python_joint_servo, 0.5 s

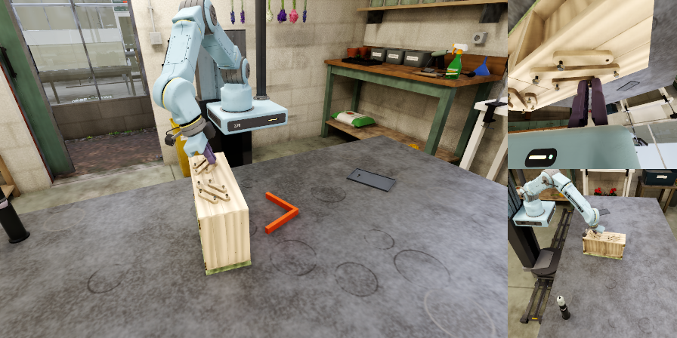R joints 38 54 8 73 -3 71 -125, 606 -276 193, 9 36 -93, -90 43 8, 6. Torso joints 579. Base. Camera 1273 -431 521, -81 34 -48, 40 92 -2
arm.servo_j([0.657, 0.949, 0.144, 1.280, -0.061, 1.247, -2.184])
arm.gripper.move(0.006)
torso.move(0.579)
base.move(0.000, 0.000, 0.000)

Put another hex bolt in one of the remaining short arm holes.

arm.servo_j([0.620, 0.889, 0.064, 1.416, 0.156, 1.036, -1.897])
arm.gripper.move(0.000)
